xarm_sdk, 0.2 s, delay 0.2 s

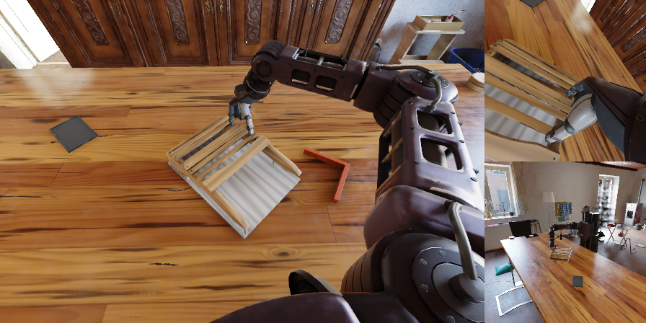R 517 -205 88, -31 9 -95, 92 26 -28, 52, tips 13 -5 105, 13 84 105, 5 36 62, -8 34 56, -18 32 50. Base. Head -24 53. Camera 118 -32 506, 55 -24 -80, -41 -91 0
arm.set_servo_cartesian([516.8, -204.5, 88.4, -163.5, -9.7, 103.1])
arm.set_gripper_position(554)
arm.move_thumb(12.7, -5.1, 104.5)
arm.move_index(12.9, 83.6, 105.4)
arm.move_middle(4.8, 36.4, 62.3)
arm.move_ring(-8.2, 33.6, 55.6)
arm.move_little(-18.0, 32.3, 50.2)
base.move(0.0, 0.0, 0.0)
head.move(-24.0, 53.1)

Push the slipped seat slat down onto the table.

arm.set_servo_cartesian([518.1, -207.2, 88.0, -163.4, -9.7, 103.0])
arm.set_gripper_position(552)
arm.move_thumb(12.6, -5.6, 104.2)
arm.move_index(11.8, 83.6, 105.2)
arm.move_middle(5.3, 36.8, 63.1)
arm.move_ring(-8.2, 33.2, 56.1)
arm.move_little(-17.7, 31.8, 51.0)
base.move(-0.1, -0.2, 0.0)
